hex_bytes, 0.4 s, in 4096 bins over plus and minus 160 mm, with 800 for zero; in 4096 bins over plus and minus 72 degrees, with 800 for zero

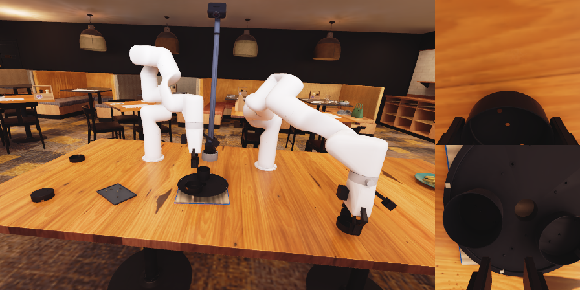R -83 363 892, 3 100 -3, 3 -3 -100, 30. L 452 434 603, -1 100 1, -20 0 -98, 72. Camera 488, 1 30 95, 100 -4 0

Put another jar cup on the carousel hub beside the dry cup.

440A197018087FA7E336A55E7145C87FA805AF94B0
